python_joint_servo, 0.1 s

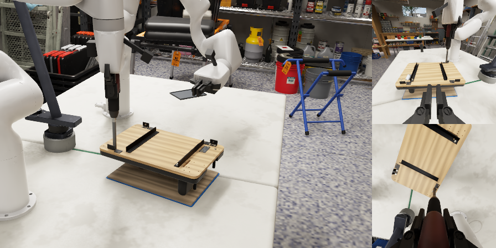R joints -9 -57 38 141 32 87 -1, 251 -121 279, 3 2 -100, 26 -97 -1, 33. L joints -1 14 -11 129 64 98 -148, 420 172 203, -26 -95 -18, -97 26 0, 8. Camera 670 -1010 610, -22 89 -40, 96 26 5
right.servo_j([-0.159, -0.993, 0.666, 2.468, 0.555, 1.522, -0.026])
right.gripper.move(0.033)
left.servo_j([-0.014, 0.247, -0.191, 2.259, 1.115, 1.718, -2.591])
left.gripper.move(0.008)

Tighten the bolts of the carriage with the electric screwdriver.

right.servo_j([-0.163, -0.983, 0.665, 2.461, 0.552, 1.530, -0.025])
right.gripper.move(0.000)
left.gripper.move(0.009)
